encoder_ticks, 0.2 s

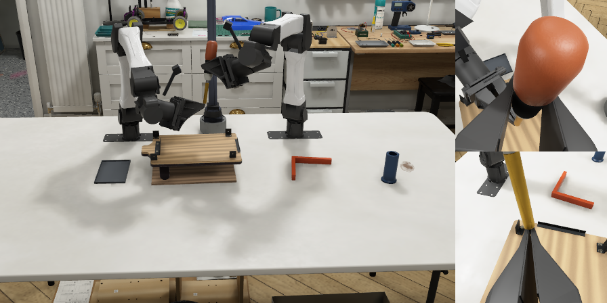R joints 18 7 110 59 22 82, 289 -43 213, -26 89 -37, 92 35 19, 2. L joints 32 4 84 68 28 99, 253 -23 330, -31 -84 -44, -85 45 -27, 29. Camera 1876 -40 835, -90 5 -44, 5 100 0
2251,2122,3305,2718,2295,2985,2,2414,2099,3004,2826,2371,3169,29

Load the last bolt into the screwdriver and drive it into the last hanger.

2251,2122,3305,2721,2295,2982,0,2414,2099,3004,2827,2371,3170,19
